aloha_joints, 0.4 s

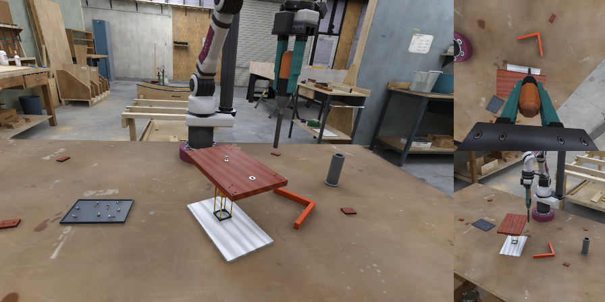R joints -20 27 59 -38 115 45, 413 150 351, 0 1 -100, 90 44 0, 29. Camera 910 -54 407, -91 16 -38, 15 99 7
[-0.345, 0.465, 1.037, -0.660, 2.008, 0.792, 0.36]

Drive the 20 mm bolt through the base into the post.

[-0.145, 0.373, 1.202, -0.615, 1.902, 0.659, 0.00]
